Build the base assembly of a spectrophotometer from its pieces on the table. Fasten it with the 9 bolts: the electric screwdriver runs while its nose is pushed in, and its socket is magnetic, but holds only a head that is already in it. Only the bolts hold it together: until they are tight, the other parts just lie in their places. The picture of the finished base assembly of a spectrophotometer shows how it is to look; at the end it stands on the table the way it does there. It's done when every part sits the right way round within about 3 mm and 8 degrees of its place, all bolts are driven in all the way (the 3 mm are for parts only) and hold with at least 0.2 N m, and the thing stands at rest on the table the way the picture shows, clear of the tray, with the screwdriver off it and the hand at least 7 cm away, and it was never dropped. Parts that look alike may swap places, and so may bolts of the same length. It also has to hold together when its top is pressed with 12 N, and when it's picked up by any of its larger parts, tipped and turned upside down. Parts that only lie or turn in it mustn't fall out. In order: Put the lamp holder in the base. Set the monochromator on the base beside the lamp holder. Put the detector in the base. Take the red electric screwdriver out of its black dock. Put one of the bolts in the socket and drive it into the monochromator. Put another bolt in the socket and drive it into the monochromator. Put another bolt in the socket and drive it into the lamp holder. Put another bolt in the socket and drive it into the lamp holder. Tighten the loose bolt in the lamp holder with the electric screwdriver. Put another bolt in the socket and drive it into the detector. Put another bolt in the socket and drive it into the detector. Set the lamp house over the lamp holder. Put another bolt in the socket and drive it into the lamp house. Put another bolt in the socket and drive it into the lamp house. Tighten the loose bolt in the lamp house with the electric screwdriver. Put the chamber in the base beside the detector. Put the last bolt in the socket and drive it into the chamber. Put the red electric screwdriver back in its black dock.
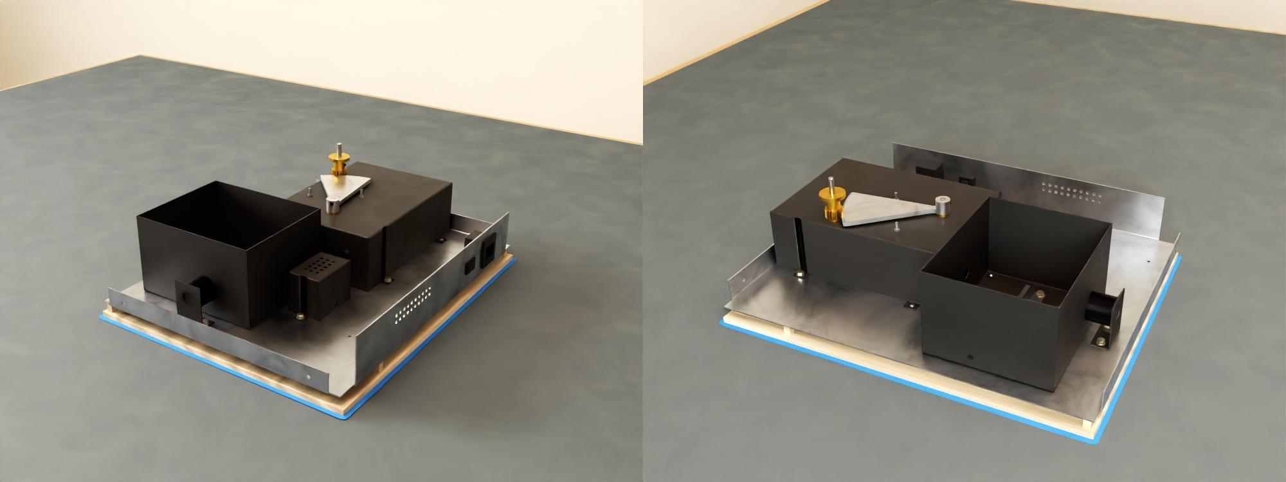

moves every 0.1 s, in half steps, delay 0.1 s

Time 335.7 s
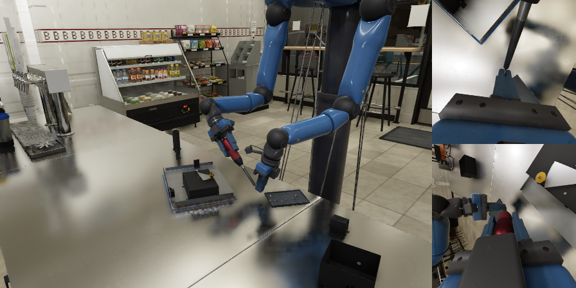C521 R512610513541567438430567526036e553568595 L536641494478596520567500575002e620567515

R499498498
hold
R502498499
R503498500
R503498500
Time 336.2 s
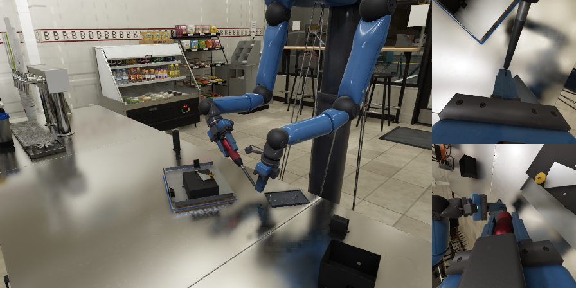C521 R512610512541567438430567526036e553568595 L536641493478596520566500575002e620567515

R503500500498498501500
R504500499488484511500
R504498499477468519500
R504498499472462523500
R504498499473462525500
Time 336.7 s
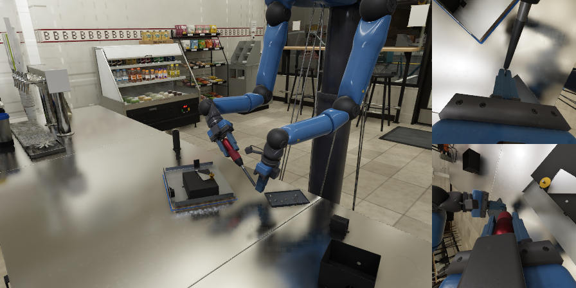C521 R512610512543565437423563511036e553568594 L536641493478596520566500575002e620567515

R504496499473460525500
R504496499472460526500
R504496502472462526500
R504498502472462526500
R504498502472460526500
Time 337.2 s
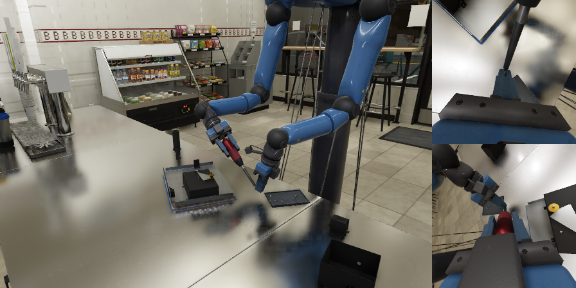C521 R513609512553559439415536462036e548566592 L536641493478596520566500575001e620567515

R504498502472462526500
R504498502473462525500
R502498503477466522500
R501498502494492505500
R499500498513518488500
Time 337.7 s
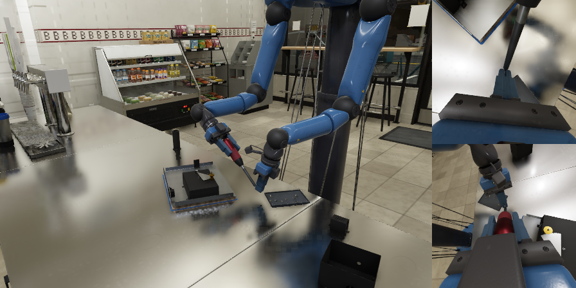C521 R514609513560557444429507430036e545565590 L536641493478596520566500575001e620567515

R499498498518526484500
R500498500514520489500
R500498500505506496500
R500498500495494504500
hold
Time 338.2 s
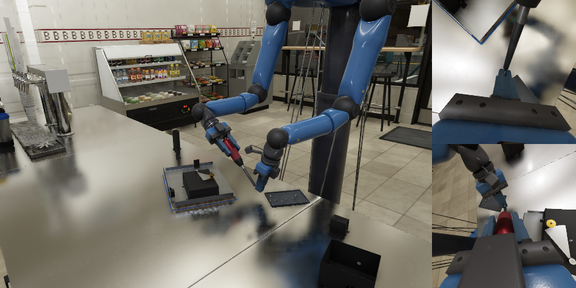C521 R514609512557557441421520443036e546566591 L536641494478596520566500575002e620567515

hold
hold
R501498502
hold
L501502502500500500515
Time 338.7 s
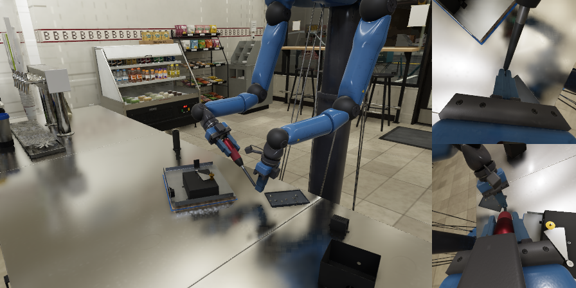C521 R514609512558557442422518440036e546565591 L536641494478596520566500575001e620567515

hold
hold
R500496500498500501500
hold
L500498500
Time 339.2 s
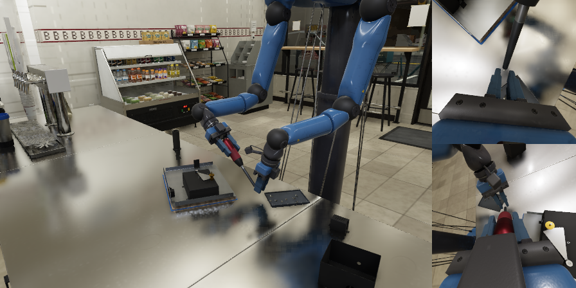C521 R514609512557557441422517440036e546566591 L536641494478596520566500575016e620567515

hold
hold
hold
hold
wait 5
R498496504
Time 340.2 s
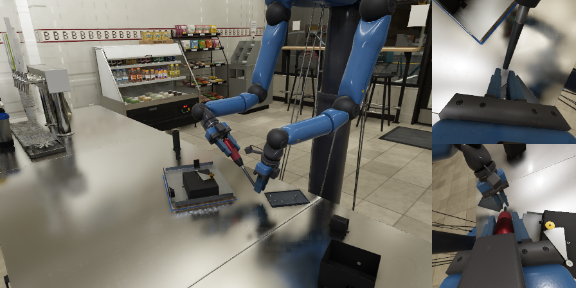C521 R514609512557557441422517440036e546566591 L536641494478596520566500575016e620567515

R496492505
R493488508
R490484507
R490484507
R492486509
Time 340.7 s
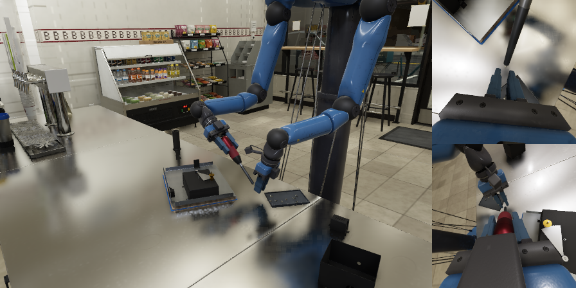C521 R512606514557557441422517440036e545565591 L536641494478596520566500575016e620567515

R495488506
R498492504
hold
hold
hold
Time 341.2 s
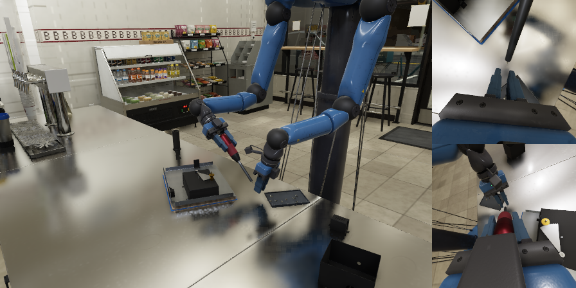C521 R511605515557557441422517440036e545565591 L536641494478596520566500575016e620567515

hold
hold
hold
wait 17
R498494501
R495490504502500499500
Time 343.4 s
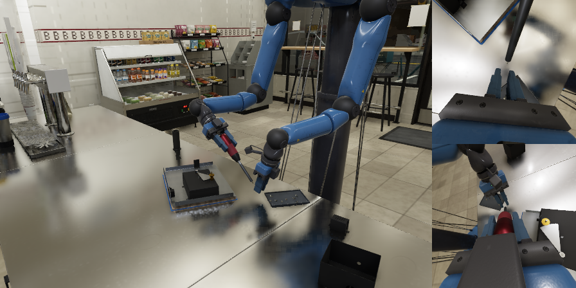C521 R511605515557557441422517440036e545565591 L536641494478596520566500575016e620567515

R491486504507502500500
R488482501513506500500 L503498500499498498500
R487478492523512501500 L507498500498494497493
R486478488534516502500 L513498500498490494500
R486478481541524505500 L520498500497484490500
